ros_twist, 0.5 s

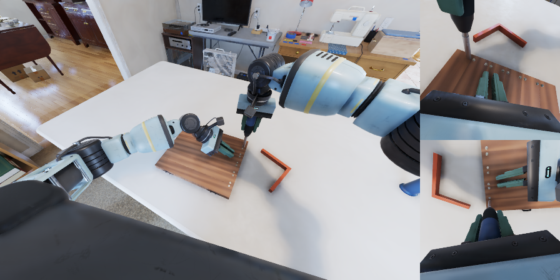R 597 -31 897, 0 0 -100, 0 100 0, 32. L 539 17 795, 0 -79 -61, -100 0 0, 9. Base. Head 14 50. Camera 201 19 1267, 62 16 -77, 24 -97 0

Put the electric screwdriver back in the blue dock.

right_twist: {linear: {x: 0.000, y: 0.000, z: 0.056}, angular: {x: 0.00, y: 0.00, z: 0.00}}
right_gripper: {position: 0.000}
left_twist: {linear: {x: -0.001, y: 0.001, z: 0.000}, angular: {x: 0.00, y: 0.00, z: 0.00}}
left_gripper: {position: 0.010}
cmd_vel: {linear: {x: 0.000, y: 0.000}, angular: {z: 0.000}}
head: {pan: 0.00, tilt: 0.00}
